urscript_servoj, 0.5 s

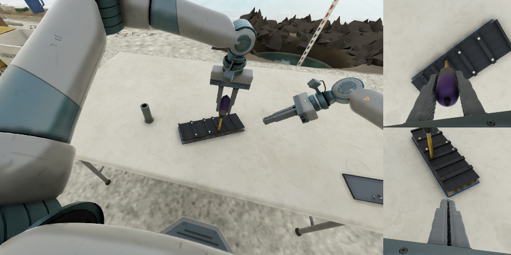R joints 71 52 -74 91 -64 66 -52, 633 -197 855, -2 70 -72, 99 -10 -12, 2. L joints 111 14 -110 96 108 -74 78, 585 -1 927, 2 1 -100, -1 100 1, 33. Torso joints 612. Base. Head 14 50. Camera 130 17 1332, 62 16 -77, 24 -97 0
servoj([1.2398, 0.9018, -1.2867, 1.5904, -1.1174, 1.1588, -0.9038]) # right
rq_move(251) # right
servoj([1.9365, 0.2376, -1.9113, 1.6831, 1.8829, -1.2923, 1.3527]) # left
rq_move(189) # left
set_torso([0.612])
set_base([0.000, 0.000, 0.0000])
set_head([0.2453, 0.8729])

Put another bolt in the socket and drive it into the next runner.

servoj([1.1917, 0.7255, -1.2328, 1.4580, -1.0539, 1.0779, -1.0858]) # right
rq_move(255) # right
servoj([1.9299, 0.2373, -1.9171, 1.6859, 1.8738, -1.2851, 1.3562]) # left
rq_move(255) # left
set_torso([0.613])
set_base([0.000, 0.000, 0.0001])
set_head([0.2424, 0.8744])
